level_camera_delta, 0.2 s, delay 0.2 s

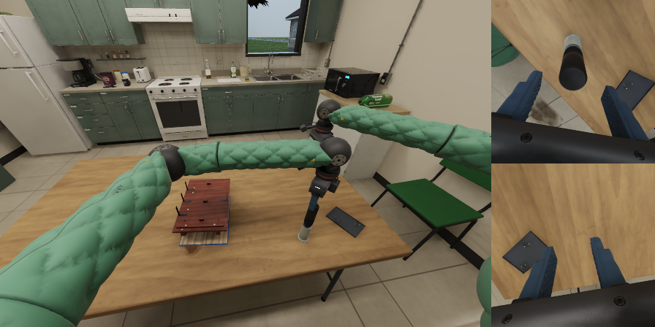R 329 450 673, 0 100 0, -17 0 99, 40. L 256 482 420, 0 100 0, 65 0 76, 70. Base. Camera 1491, 0 60 80, 100 0 0

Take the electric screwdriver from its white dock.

R500500500 L500502500500500500497 B500500500
